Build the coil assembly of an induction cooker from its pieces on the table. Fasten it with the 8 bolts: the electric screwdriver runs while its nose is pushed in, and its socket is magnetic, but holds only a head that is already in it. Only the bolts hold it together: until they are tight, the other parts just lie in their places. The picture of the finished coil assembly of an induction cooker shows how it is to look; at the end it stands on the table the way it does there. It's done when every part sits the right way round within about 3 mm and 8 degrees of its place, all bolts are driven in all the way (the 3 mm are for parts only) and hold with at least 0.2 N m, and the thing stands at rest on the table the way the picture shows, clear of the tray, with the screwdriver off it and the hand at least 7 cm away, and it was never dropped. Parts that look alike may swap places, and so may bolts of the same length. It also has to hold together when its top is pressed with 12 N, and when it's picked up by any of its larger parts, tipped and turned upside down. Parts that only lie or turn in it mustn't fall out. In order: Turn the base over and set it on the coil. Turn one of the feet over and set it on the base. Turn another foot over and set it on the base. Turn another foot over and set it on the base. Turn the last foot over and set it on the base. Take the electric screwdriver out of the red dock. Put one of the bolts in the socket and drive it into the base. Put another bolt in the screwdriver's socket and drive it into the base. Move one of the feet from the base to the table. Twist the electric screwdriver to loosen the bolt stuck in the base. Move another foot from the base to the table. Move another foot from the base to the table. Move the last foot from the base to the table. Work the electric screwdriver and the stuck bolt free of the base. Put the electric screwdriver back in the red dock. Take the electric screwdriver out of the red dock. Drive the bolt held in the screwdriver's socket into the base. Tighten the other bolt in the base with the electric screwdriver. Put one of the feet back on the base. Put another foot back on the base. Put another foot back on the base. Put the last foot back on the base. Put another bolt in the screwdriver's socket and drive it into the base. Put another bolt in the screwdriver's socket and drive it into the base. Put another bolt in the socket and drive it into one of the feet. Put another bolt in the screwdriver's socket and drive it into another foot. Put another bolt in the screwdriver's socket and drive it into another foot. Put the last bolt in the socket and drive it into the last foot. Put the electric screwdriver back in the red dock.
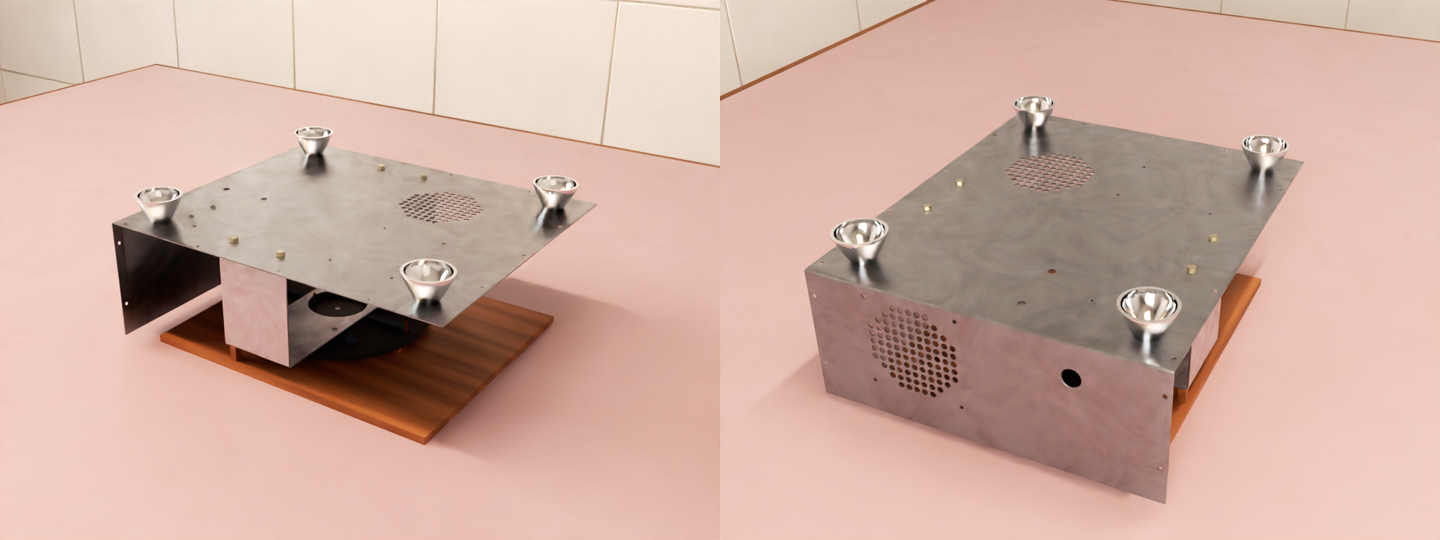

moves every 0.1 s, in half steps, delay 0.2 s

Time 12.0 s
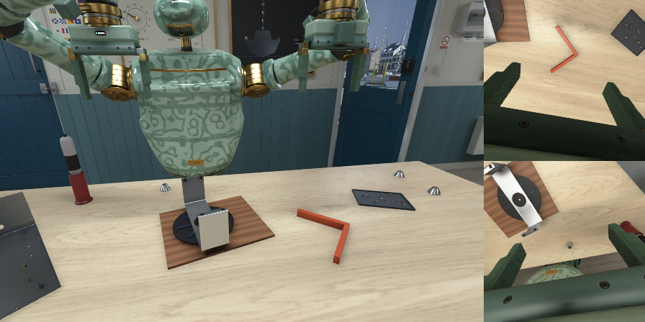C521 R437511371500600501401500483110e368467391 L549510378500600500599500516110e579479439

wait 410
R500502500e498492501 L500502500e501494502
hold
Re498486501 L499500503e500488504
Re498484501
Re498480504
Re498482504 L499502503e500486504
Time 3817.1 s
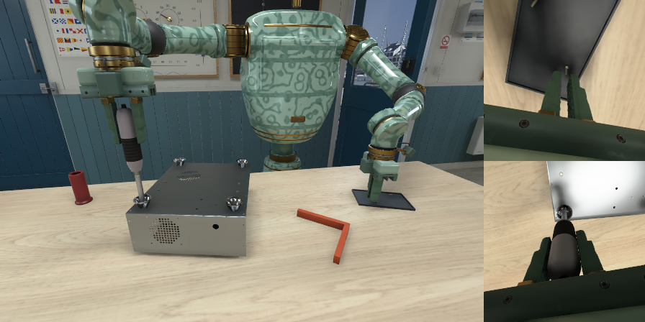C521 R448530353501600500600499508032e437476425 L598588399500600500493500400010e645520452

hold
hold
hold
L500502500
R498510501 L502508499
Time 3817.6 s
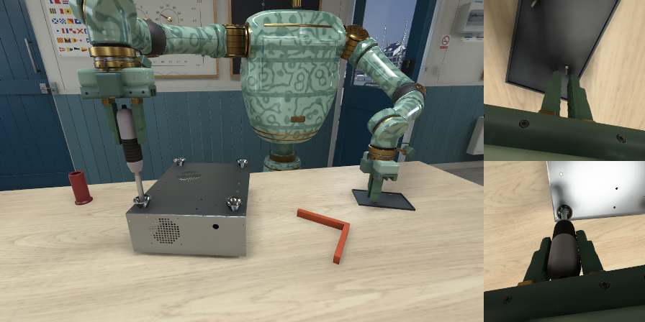C521 R449530353500600500600500508032e437476425 L598588399500600500493500400010e645520452

L499510498
L499510498
L500510500
L500508500
L499504498
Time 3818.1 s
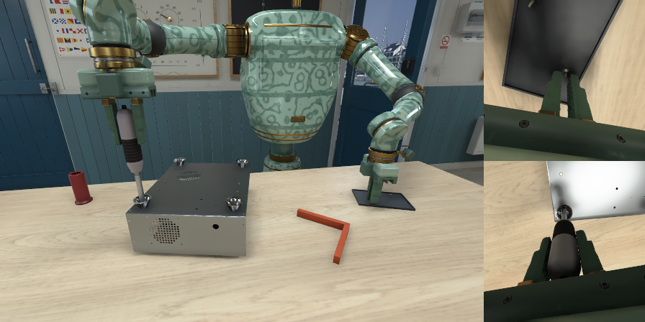C521 R449530353501600500600499508032e437476425 L598591399500600500493500400010e644521452

L497502499
hold
R500510500
L500502500
hold
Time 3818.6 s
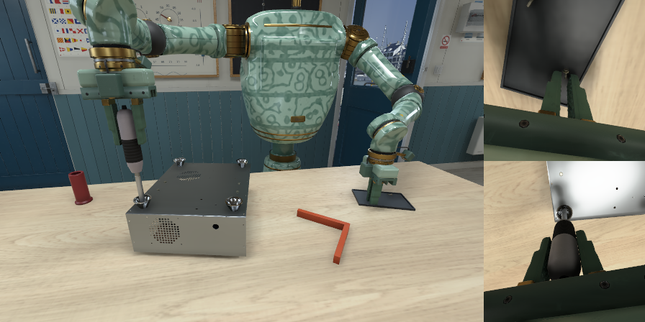C521 R449531353500600499600500508032e437476425 L598591399501600500493500400010e643521452

hold
L500502500500500500497
hold
L500502500500500500497
R498510501
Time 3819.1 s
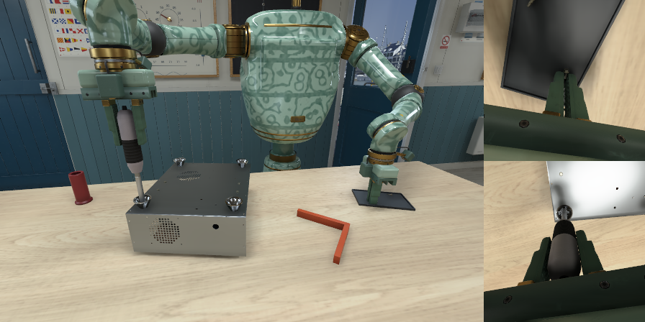C521 R449531353500600499600500508032e437476425 L598591399500600500493500400004e644521452

hold
hold
hold
L500502500500500500506
hold
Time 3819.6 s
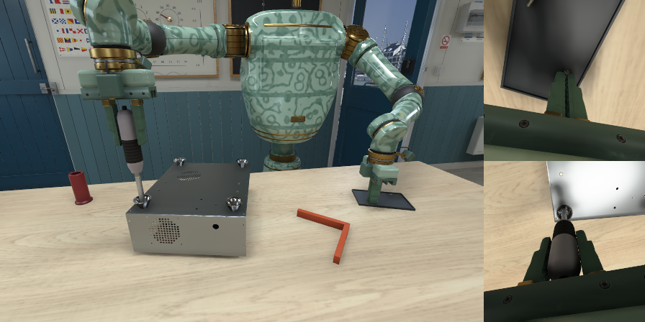C521 R449531353501600499600500508032e437476425 L598591399500600500493500400002e644521453

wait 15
R498504501 L500498500500500500490
R498494501 L498488501
R498480501 L498474501
R498462501 L501460502
R500448500 L503458501
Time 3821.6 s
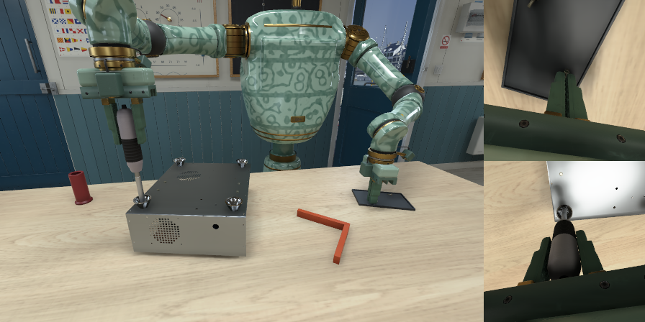C521 R449530353501600500600499508032e437475425 L598590399500600500493500400002e645520452

R504456502 L501466502
R503472501 L498478501502500499500
R500488500
hold
hold
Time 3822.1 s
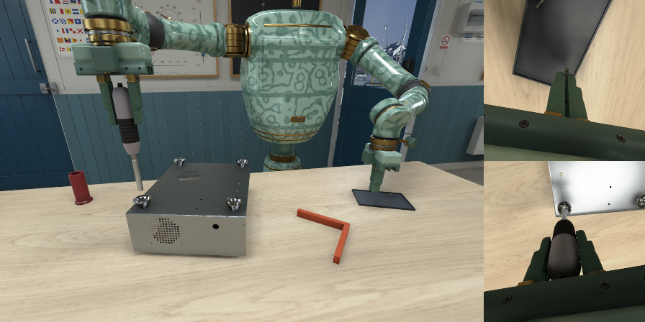C521 R448520353501600500600499508032e437471425 L598581399501600500493500400002e647517451

hold
hold
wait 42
L500498500
L499496498497504499500
L496496498495508499500
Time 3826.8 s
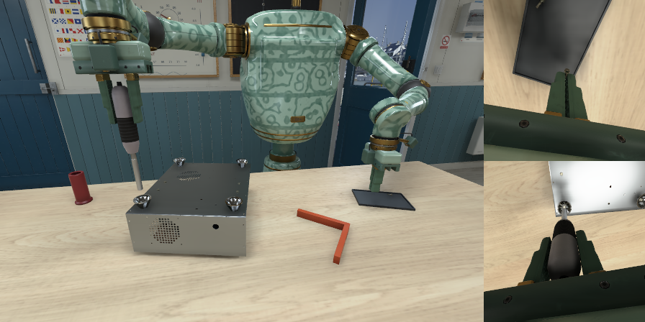C521 R449520353501600500600499508032e437471425 L598581399501600500493500400002e647517451

L493492497489516497500
R501496502 L491490496485522495500
R504486502 L490488494483526494500
R509478504 L488488496481530492500
R530478508502500499500 L488488496481530492500
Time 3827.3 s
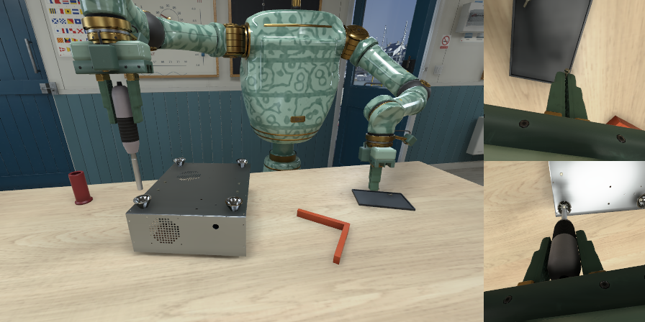C521 R449519353501600500600499508032e437471425 L595579397504599487473489404002e647517452

R556486511505500497500 L485490495482528490500
R580494513510498497500 L484490496481530488500e496510500
R593500512511498496500 L484488493483530487500
R600502512510498494500 L485488495483528487500
R599500513509498495500 L484486496483528487500
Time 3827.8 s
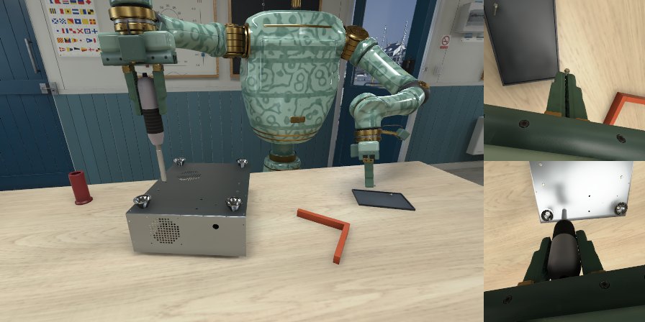C521 R465517356503600506600497509032e441471421 L592576395508595471448479417002e647518452

R598500516509498495500 L484488496484528484500
R598498516510498494500 L485488495484528484500
R599498518510498494500 L484488496483528482500
R599498522510498494500 L482486497483526482500
R599498522509498492500 L482484497483524480500
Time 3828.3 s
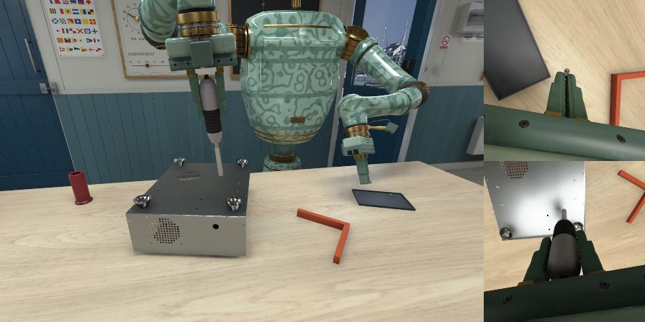C521 R496518360508598516599490510032e452472414 L587573394512587452423477440002e646518451

R599500518508498493500 L484486496485524479500
R598502516509498495500 L483488494485524479500
R597502514510498494500 L483488494484524477500
R597504514510498494500 L483486494484524477500
R597504514509500495500 L481484495486522476500
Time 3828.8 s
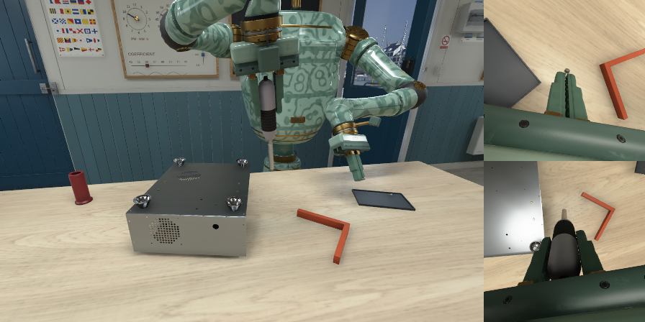C521 R520519365513596525598484511032e467474407 L582569392516577438409487461002e642518448

R595502515509500495500 L482486497486522476500
R596498517508498493500 L482486497485520474500
R596496517508498493500 L482484497485520474500
R592498517508498493500 L482484497486518473500
R585502514508498493500 L482486497486516473500
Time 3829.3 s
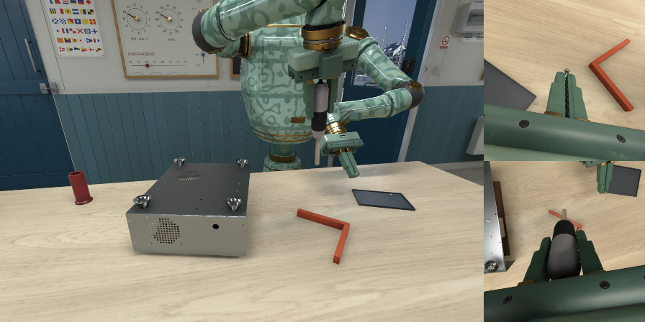C521 R550520370517592535597478510032e488476403 L577565391519561423402508483002e637517445

R573506510507498496500 L485488498487514475500
R548512511503500498500 L490492499491512482500
R521516511 L493494500496508489500
R504510507 L496496500
R498502504 L498498501499500498500
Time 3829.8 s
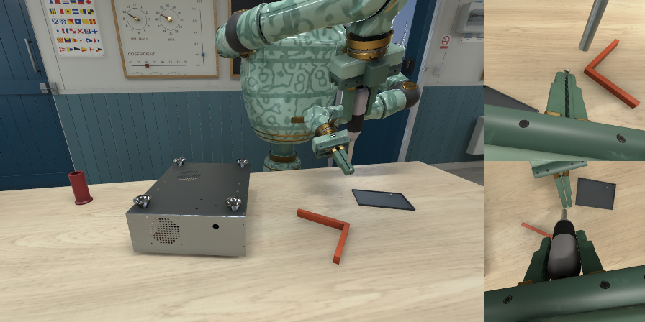C521 R564523373519590538596475510032e503477404 L573563390520551417403525492002e632517443

R499498503502500499500
hold
hold
hold
hold
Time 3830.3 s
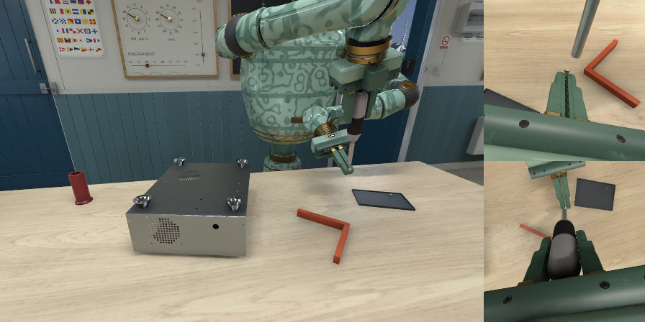C521 R564523373520590539596475510032e503478404 L573563390521551417404525492002e632517443

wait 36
R503500501
R507502500
R509506504
R506510506
R502512508
R501510506
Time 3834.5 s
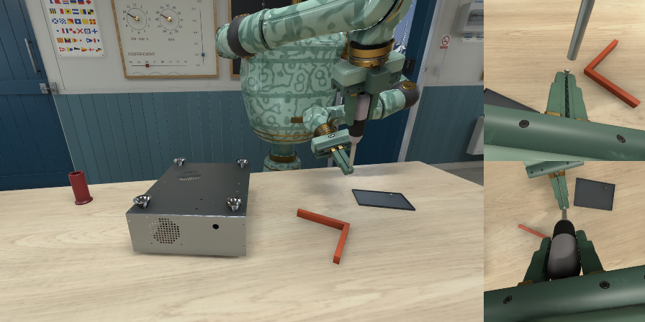C521 R565525373520590539596475510032e504479404 L574563390521551417404525492002e632517443

R501506506
R501504506
R500502504
R501502502
R501500502
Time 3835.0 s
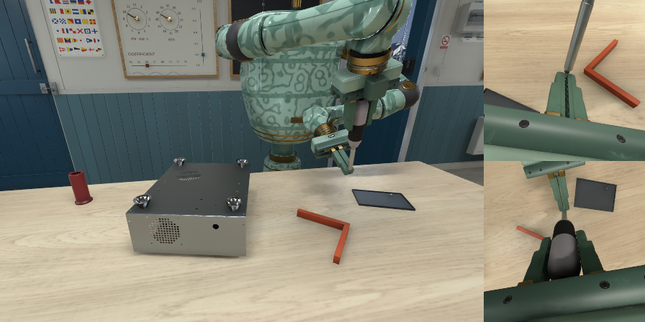C521 R566528375520590539596475510032e503481405 L573563390521551417404525492002e632517443

R499500503
R499500503
R499500503
R501500502
hold
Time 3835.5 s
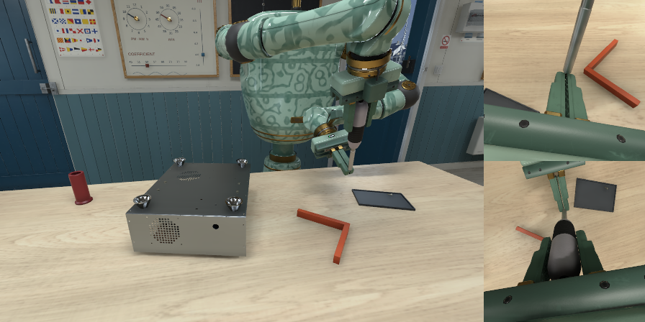C521 R566528375520590539596474510032e503481405 L573563390521551417404525492002e632517443

hold
hold
Re495480496
hold
hold
hold
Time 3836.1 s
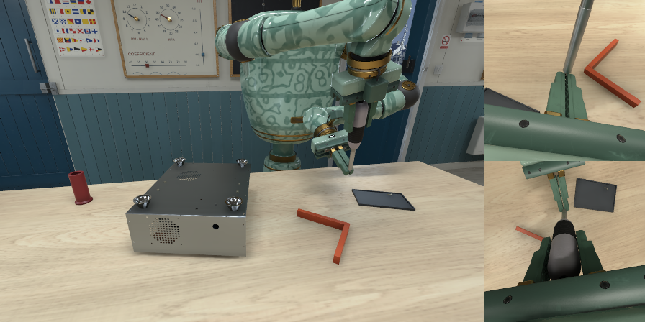C521 R566529375520590539596474510032e503479404 L574563390521551417404525492002e632518443

hold
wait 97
L500498500500500500514
L500498500500500500508
hold
hold
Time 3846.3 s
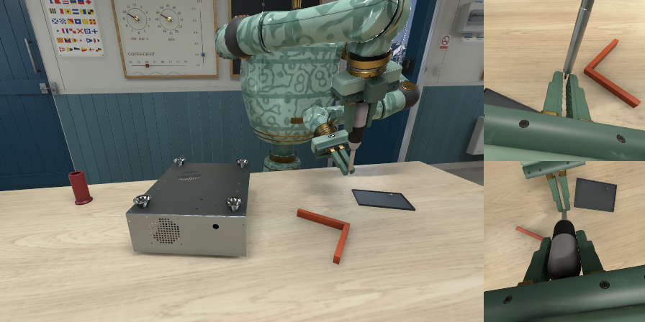C521 R566529375520590539596475510032e503479404 L574563390521551417404525492009e632518443

R497490499 L499498505
R496478493 L497496511
R488460491498500501500 L498496515e499500503
R476442496495500503500 L499496517
R465428507490500503500 L498496513
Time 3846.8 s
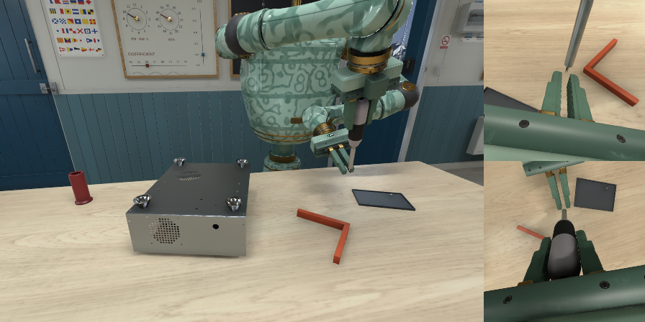C521 R564523373519591538596476510032e502476404 L573562392520551417404525492009e632518443

R453418523490502506500
R440426536488502507500
R426448540486500508500
R416478546486500508500
R411502551486502508500
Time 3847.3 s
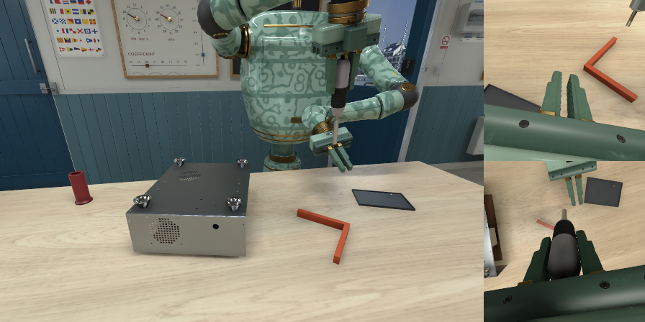C521 R548506381513596525598483512032e482466404 L573562393521551417404525492009e632518444

R409516554488502507500
R410520556491500508500
R411522553489500509500
R411526553489502509500
R411524553488502507500
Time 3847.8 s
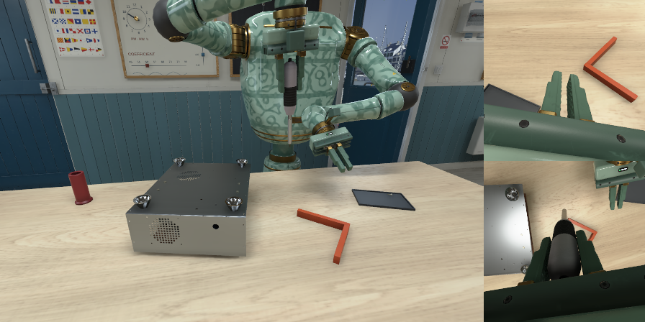C521 R523511395507599511599492513032e454468412 L573562393521551417404525492009e632518444

R410520556486502508500
R420518553489502509500
R435522543492500507500
R457526530493500504500
R482528513
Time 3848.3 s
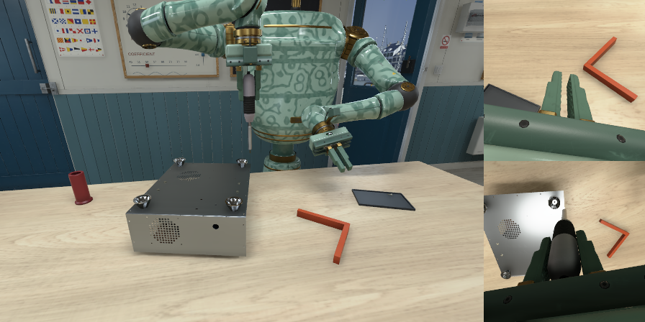C521 R503517407501600501599499512032e434470428 L573562393521551417404525492009e632518444

R496522505
R501510502
hold
hold
hold
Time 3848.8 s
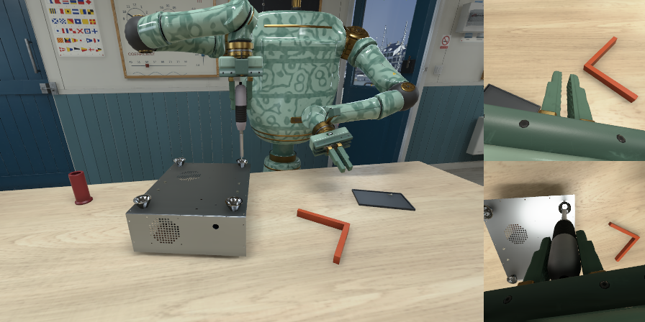C521 R500522409500600499599500512032e431472430 L573562393521551417404525492009e632518444

hold
hold
hold
hold
hold
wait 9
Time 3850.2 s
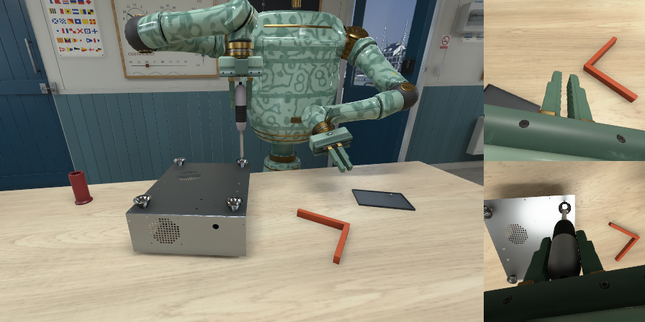C521 R500522409500600499599500512032e431472430 L573562393521551417404525492009e632518444

hold
hold
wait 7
R502502503
R503506505
R500508504
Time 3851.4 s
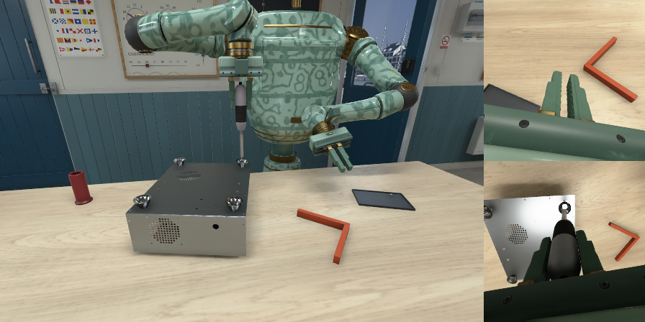C521 R500522409500600499599500512032e431473430 L573562393521551417404525492009e632518444

R499508503
R500508500
R500508500
R501506502
R501504502
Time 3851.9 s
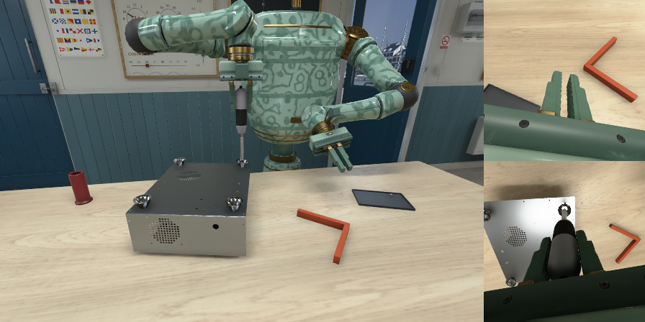C521 R501526409500600499599500512032e431474430 L573562393521551417404525492009e632518444

R501502502
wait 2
R500498500
hold
R501500502
hold
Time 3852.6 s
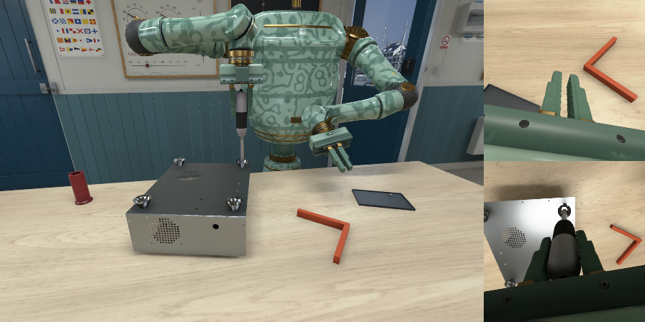C521 R501527409500600499599500512032e431474430 L573562393521551417404525492009e632518444

hold
R498498501
R498500501
hold
R501500502
R501500502
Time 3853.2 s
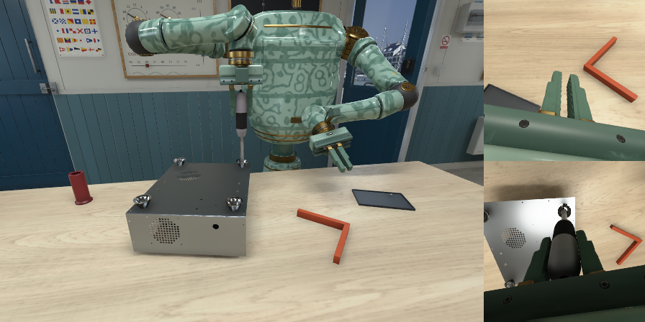C521 R501527409500600499599500512032e431475431 L573562393521551417404525492009e632518444

R501500502
R501500502
R500500500
R500502500
hold
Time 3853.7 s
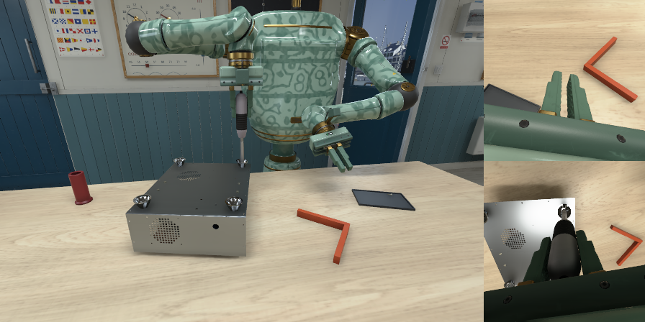C521 R501528409500600499599500512032e431475431 L573562393521551417404525492009e632518444

R499500503
R500498500
hold
hold
hold
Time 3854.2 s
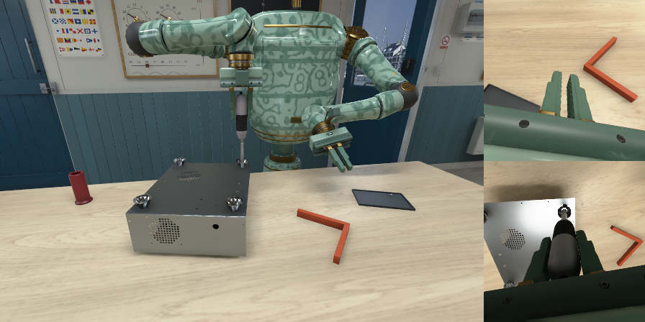C521 R501529409500600500599500512032e431475431 L573562393521551417404525492009e632518444

hold
hold
hold
hold
R501498502
hold
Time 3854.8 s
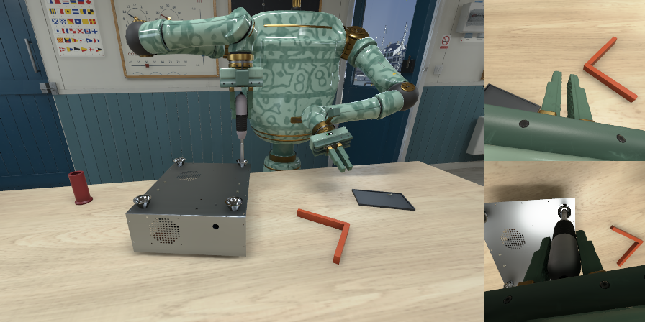C521 R501529409500600500599500512032e431475430 L573562393521551417404525492009e632518444

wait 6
R500500500
R500502500
R500506500
hold
R500506500
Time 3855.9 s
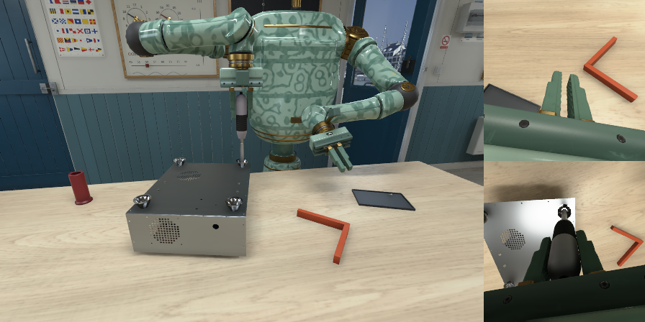C521 R501529409500600500599500512032e431475430 L573562393521551417404525492009e632518444

hold
R500506500
R500506500
R500508500
hold
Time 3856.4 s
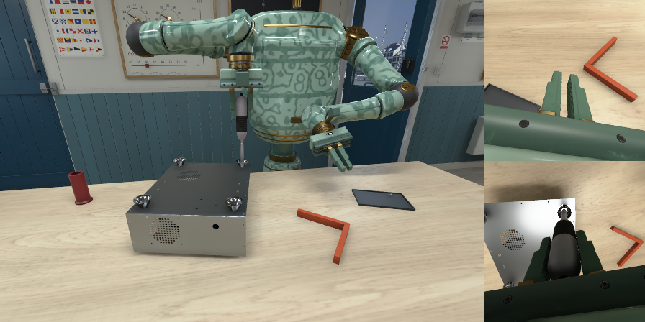C521 R501529409500600500599500512032e431476430 L573562393521551417404525492009e632518444

hold
hold
R500508500
hold
hold
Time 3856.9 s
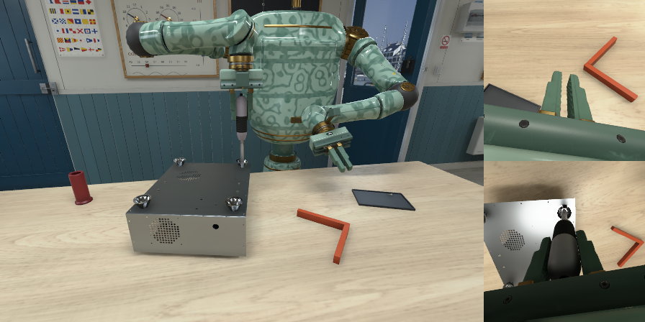C521 R501530409500600500599500512032e431476430 L573562393521551417404525492009e632518444

hold
hold
hold
hold
Re499528503
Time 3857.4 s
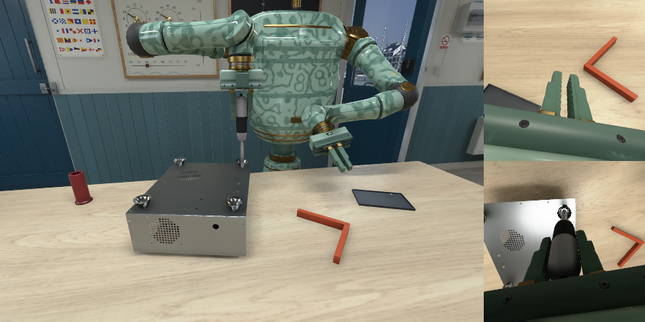C521 R501530409500600500599500512032e431476430 L573562393521551417404525492009e632518444

hold
R500508500
hold
hold
hold
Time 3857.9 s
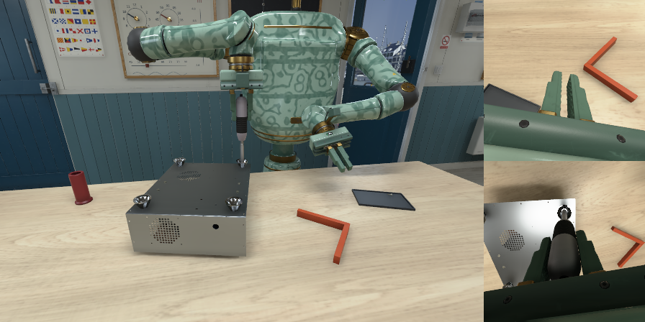C521 R501530409500600499599500512032e432479430 L573562393521551417404525492009e632519444

R500508500
hold
hold
hold
R500508500
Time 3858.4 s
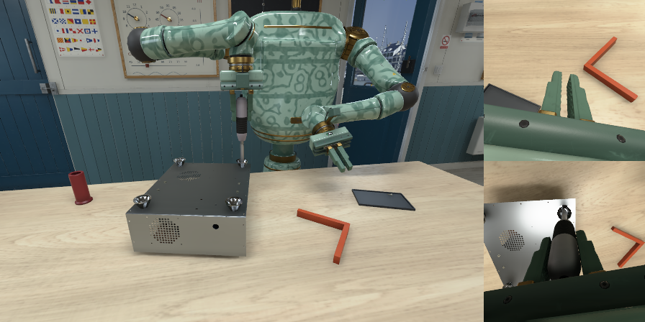C521 R501530409500600499599500512032e432479430 L573562393521551417404525492009e632519444

hold
hold
hold
R500508500
hold
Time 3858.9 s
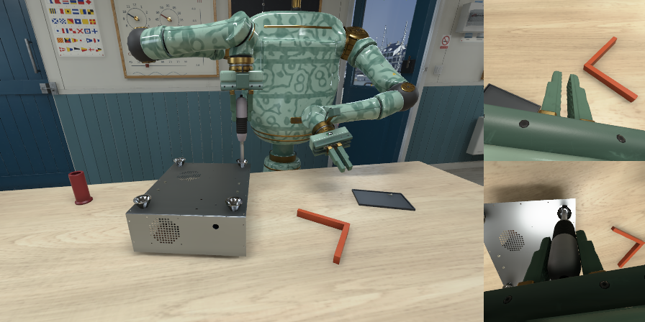C521 R501531409500600500599500512032e432479430 L573562393521551417404525492009e632519444

hold
hold
R500508500
hold
hold
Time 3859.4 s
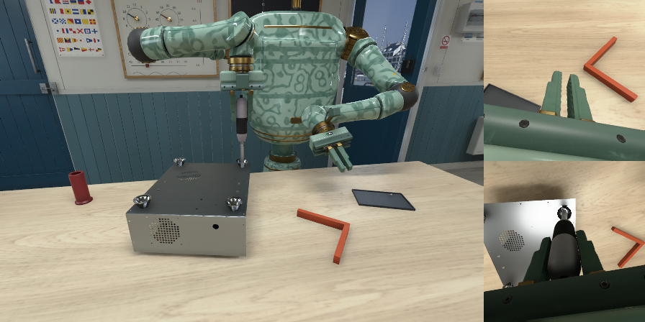C521 R501531409500600500599500512032e432479430 L573562393521551417404525492009e632519444

hold
hold
hold
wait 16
R500498500
R500486500
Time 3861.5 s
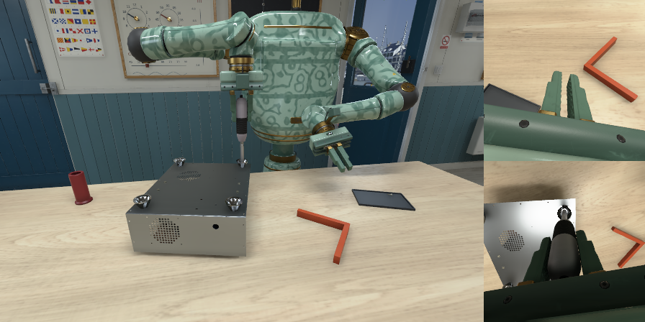C521 R501531409500600499599500512032e432479430 L573562393521551417404525492009e632519444

R500468500
R502448499
R501450502
R501464502
R500480500
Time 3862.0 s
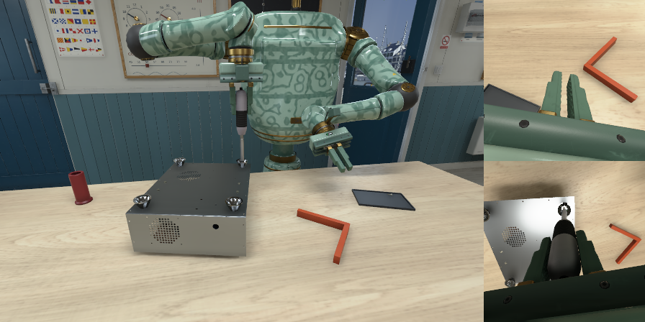C521 R501522409500600499599500512032e432476430 L573562393521551417404525492009e632519444

hold
hold
hold
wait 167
R499492503 L505502501504500502500
R499486503 L512506504506498506500
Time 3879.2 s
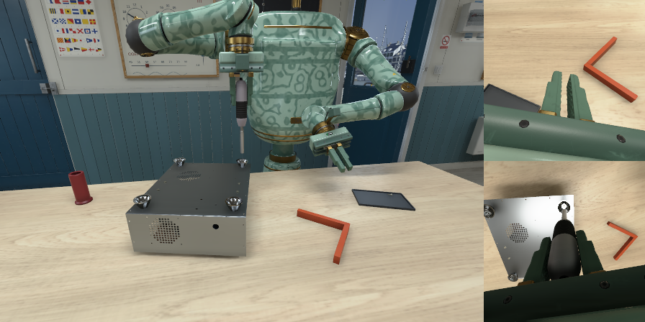C521 R501520409500600499599500512032e432475430 L573562393521551417404525492009e632519444

R500484500 L523510507511496510500
R500486500 L533514508517494513500
R501490502 L543516509524490516500
L547520509527488519500
L549522512527488519500
